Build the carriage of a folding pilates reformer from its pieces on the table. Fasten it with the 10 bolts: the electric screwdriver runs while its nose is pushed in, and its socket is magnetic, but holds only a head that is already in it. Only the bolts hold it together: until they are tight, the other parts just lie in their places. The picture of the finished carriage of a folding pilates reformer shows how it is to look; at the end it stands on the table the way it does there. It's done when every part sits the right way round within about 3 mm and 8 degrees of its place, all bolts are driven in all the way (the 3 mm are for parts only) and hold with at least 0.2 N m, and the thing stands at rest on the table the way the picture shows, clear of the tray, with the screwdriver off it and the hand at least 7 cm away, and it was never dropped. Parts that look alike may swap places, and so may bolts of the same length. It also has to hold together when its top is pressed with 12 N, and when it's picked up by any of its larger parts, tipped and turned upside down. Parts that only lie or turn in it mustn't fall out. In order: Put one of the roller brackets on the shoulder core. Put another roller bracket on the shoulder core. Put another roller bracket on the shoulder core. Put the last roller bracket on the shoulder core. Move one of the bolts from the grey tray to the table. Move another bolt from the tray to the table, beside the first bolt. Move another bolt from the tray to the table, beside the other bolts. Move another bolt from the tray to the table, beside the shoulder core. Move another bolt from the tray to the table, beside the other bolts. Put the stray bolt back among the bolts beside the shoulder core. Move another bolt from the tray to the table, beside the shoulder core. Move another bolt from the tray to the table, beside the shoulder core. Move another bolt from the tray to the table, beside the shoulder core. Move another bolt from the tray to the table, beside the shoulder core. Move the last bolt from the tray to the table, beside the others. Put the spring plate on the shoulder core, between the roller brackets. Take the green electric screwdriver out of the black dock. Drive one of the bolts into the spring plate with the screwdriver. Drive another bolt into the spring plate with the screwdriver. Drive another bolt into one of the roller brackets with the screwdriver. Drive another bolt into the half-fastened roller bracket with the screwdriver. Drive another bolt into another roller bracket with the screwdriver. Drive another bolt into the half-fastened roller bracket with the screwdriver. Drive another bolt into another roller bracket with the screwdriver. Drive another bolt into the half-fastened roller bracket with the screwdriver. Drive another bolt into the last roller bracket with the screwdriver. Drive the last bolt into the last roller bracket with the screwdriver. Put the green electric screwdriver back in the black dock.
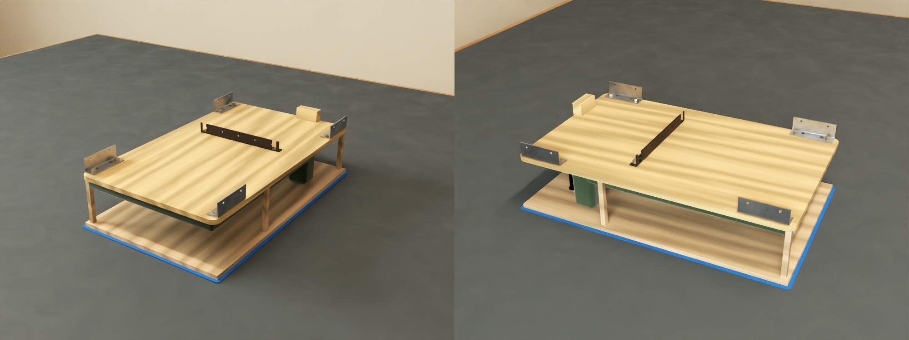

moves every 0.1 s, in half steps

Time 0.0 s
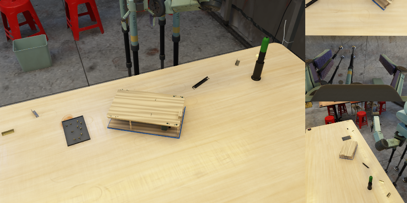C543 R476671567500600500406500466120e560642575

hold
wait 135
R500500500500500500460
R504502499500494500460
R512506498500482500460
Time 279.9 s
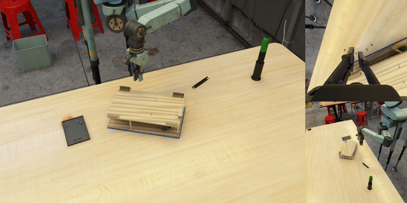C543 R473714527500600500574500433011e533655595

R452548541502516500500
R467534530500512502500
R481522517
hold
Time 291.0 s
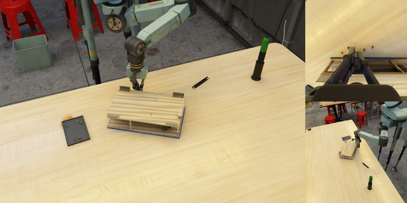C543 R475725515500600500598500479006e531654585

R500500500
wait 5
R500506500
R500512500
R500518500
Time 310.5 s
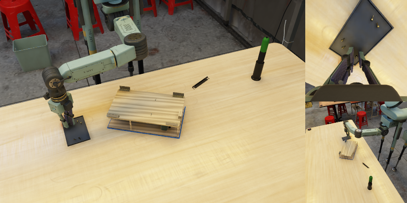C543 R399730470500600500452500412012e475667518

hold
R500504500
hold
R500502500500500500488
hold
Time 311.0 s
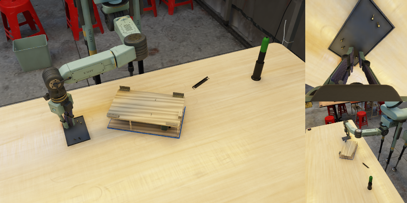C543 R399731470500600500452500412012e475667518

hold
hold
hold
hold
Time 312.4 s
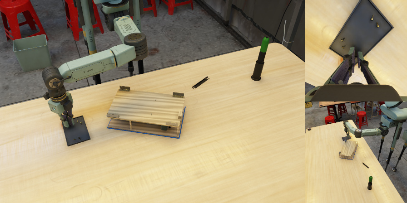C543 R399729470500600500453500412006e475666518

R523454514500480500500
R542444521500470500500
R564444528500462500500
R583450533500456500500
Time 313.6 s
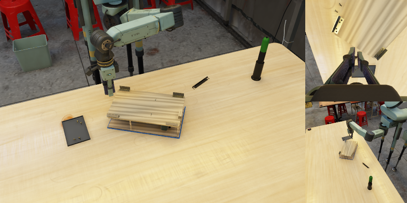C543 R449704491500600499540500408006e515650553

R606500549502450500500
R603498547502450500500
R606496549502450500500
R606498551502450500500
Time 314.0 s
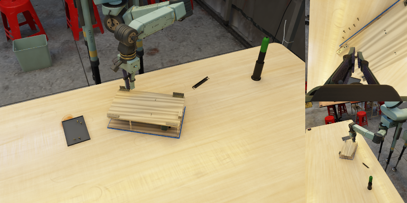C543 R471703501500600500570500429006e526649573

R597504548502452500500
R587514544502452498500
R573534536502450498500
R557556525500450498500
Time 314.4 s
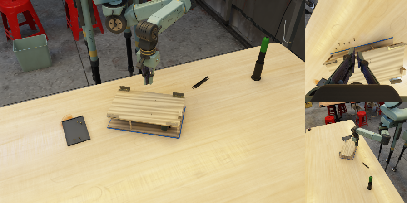C543 R489706511500600500591500458006e531649591

R535572512500454500500
R519580507500460500500
R509572503500468500500
R504550499500478500500
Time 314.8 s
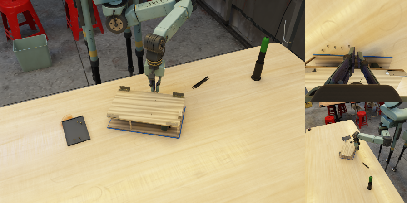C543 R494722512500600501599500485006e533654594

R500530500500486500500
hold
hold
hold
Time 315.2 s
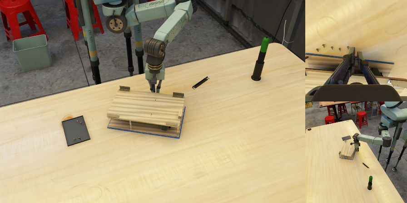C543 R494725512500600501600500491006e533655594

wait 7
R500502500
R500506500
R500514500
R500520500
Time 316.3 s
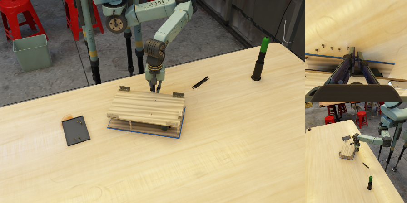C543 R494727512500600501600500491006e533656593

R500522500
R500520500
R500518500
R498512500498500500500
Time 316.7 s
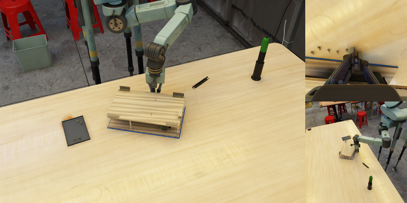C543 R494731512500600501600500491006e533658593

R498506500
hold
R500502500500500500514
R500502500500500500505
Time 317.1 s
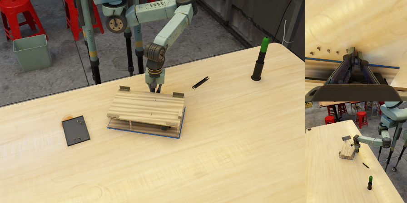C543 R494732513500600500600500491007e534658593

hold
hold
hold
hold
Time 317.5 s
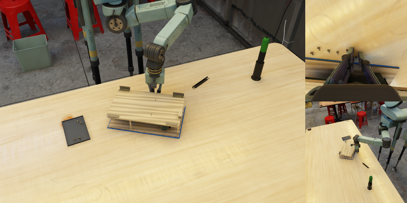C543 R494731513500600500600500491011e534658593

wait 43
R500500500
R500494500
R502480500500502500519
R502462498502508500500
R501442496502516500500
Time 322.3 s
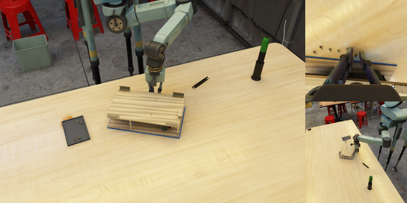C543 R494728512500600500599500489022e533656593

R501422496502526500500
R493412493502534500500e492474491
R482414487504542499500
R462428482504546499500
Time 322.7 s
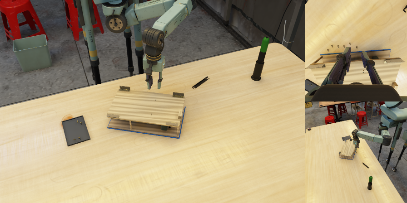C543 R493711511500600502594500467030e531651591

R443444477504546501500
R424468470504546501500
R410492462504546501500
R399504456504546501500
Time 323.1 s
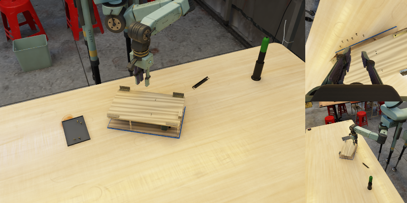C543 R478703505501600504578502438030e527648578

R393500455504546501500
R397496455502546502500
R399498452503546504500
R398502450503546504500
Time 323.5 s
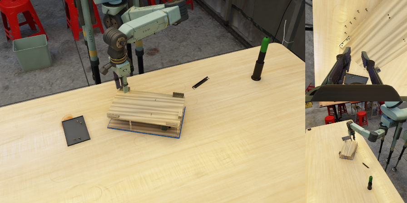C543 R457703495502600507553505415030e518648557

R399504456503544504500
R400510462503544504500
R405522465503544504500
R411540466503546506500
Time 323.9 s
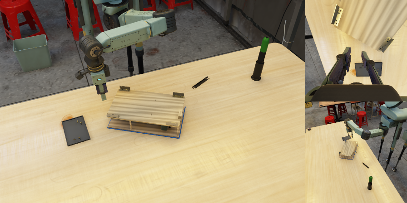C543 R436705487502600510523509403030e504651539

R422554469503544506500
R431560473503542506500
R439560476503536504500
R450552482501530504500
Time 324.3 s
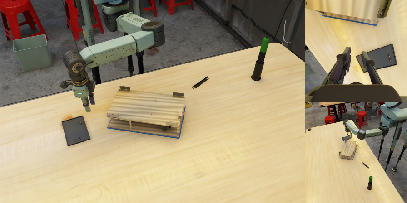C543 R421717481502599512493512401030e492660528

R465536488500520502500
R481520493498512502500
R491508497
hold
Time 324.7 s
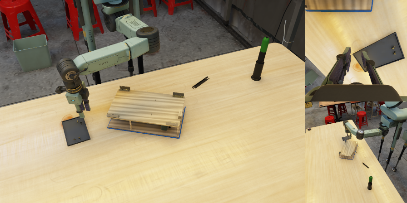C543 R416722479502599512483512402030e488663525

hold
hold
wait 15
R496502501
R490506502
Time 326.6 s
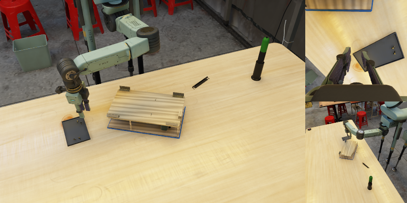C543 R415722480502599512483512402030e488663525

R482512503
R478516504
R476518504
R478520504
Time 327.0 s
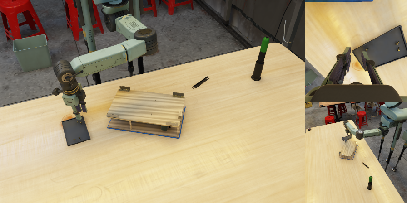C543 R411725480502599512483512402030e486664523

R484520503
R492518499
R498512498
R500508500
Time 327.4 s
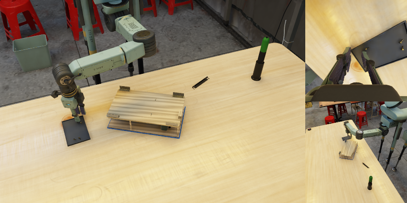C543 R409728480502599511483512402030e484666522

R500506500
R500506500
R498506500502500500500
R496506503
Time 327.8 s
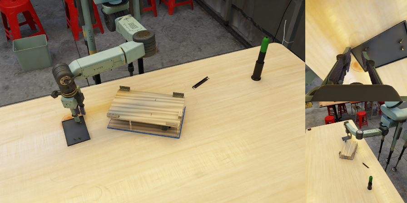C543 R409728480502599511483512402030e484666522

R494506503
R492506503
R490506504
R489506504
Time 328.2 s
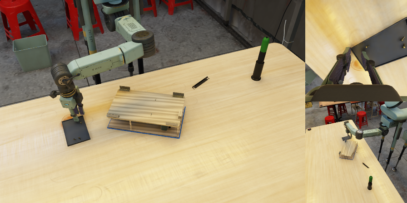C543 R408728481502599511483512402030e483666522

R490504504
R490504504
R492502501
R494500501
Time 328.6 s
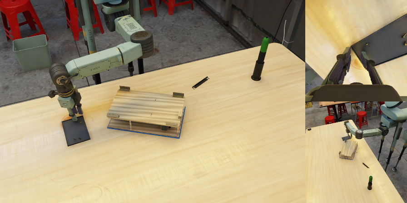C543 R406728481502599512483512402029e482666521

R498494500
R502488500
R510478498
R518472497
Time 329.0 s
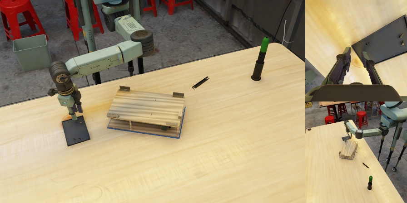C543 R407725481502599512483512402030e482665521

R524472496
R528474495
R526478496
R518482497
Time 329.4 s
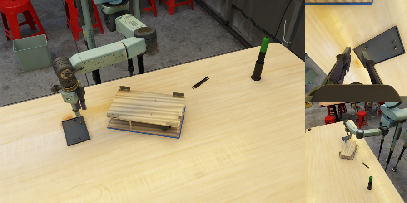C543 R412720480502599512483512402030e485662523

R510492498
R504498499
hold
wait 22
R500500498500504500482
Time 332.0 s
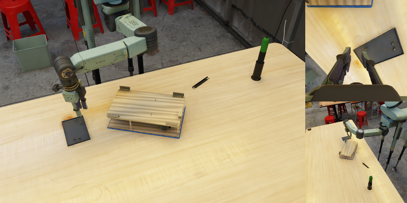C543 R413720480502599512483512402030e486662524

R497500494498514502500
R494502491499528504500
R492504489497546507500
R489508486495564507500
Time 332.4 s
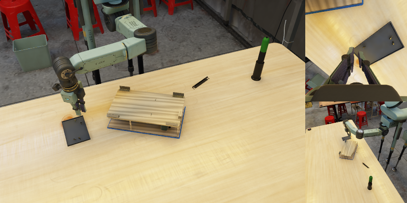C543 R412720478502599511465511407012e485663523

R484510480493580507500
R482510479493588507500
R480510479493592507500
R482508479493588505500
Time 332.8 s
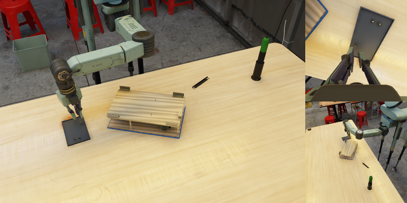C543 R408722474501600505418504443012e483666521

R484508480493580505500
R487508486492564503500
R492504491494546501500
R495500495496528501500
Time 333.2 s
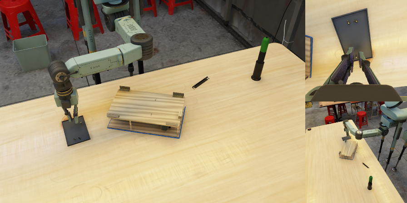C543 R406723471500600500401500487012e481668520

R498500498500512500500
R500500500500504500500
hold
hold
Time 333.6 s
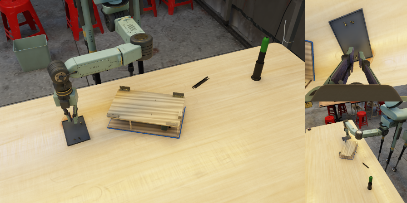C543 R406723471500600500400500493012e481668520

hold
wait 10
R500502500
R501504504
R500510510
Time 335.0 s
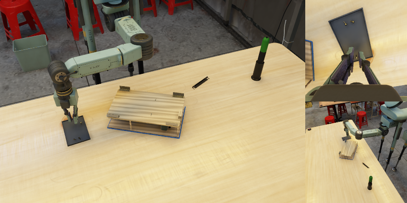C543 R406724471500600500400500493012e481668520

R500516514
R500520514
R498524514
R496524513
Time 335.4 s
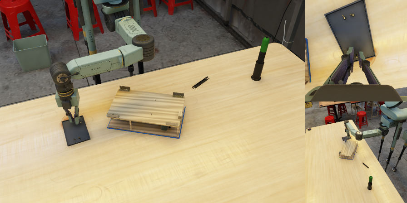C543 R405728474500600500400500493012e483670521

R495520509
R499514504
hold
R500504500
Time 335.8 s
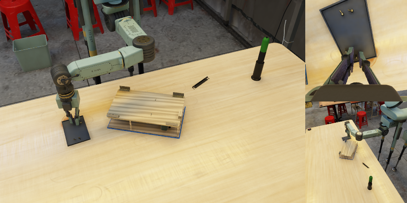C543 R405731475500600500400500493012e483672521

hold
R500502500500500500488
hold
hold
hold
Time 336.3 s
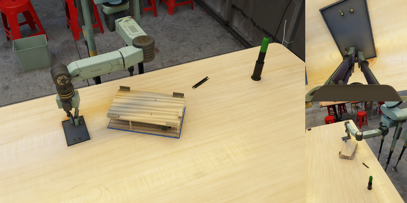C543 R405731475500600500400500493006e483672521

hold
hold
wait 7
R500498500
R500492500
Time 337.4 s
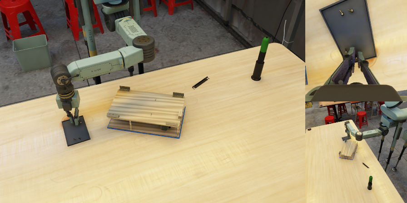C543 R405731475500600500400500493006e483672521

R502482502
R509468505
R520456509500502500500
R539446514500504500500
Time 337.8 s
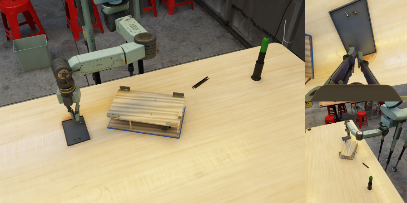C543 R408723477500600500400500494006e485669522

R558440521502506500500
R580438527502506500500
R591440533502506500500
R597442534502506500500
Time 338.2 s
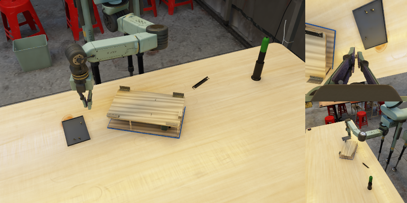C543 R424711482500600500400500498006e497663530

R597448536502508500500
R600460540502508500500e570464575
R600472540502508500500
R602480540502506500500
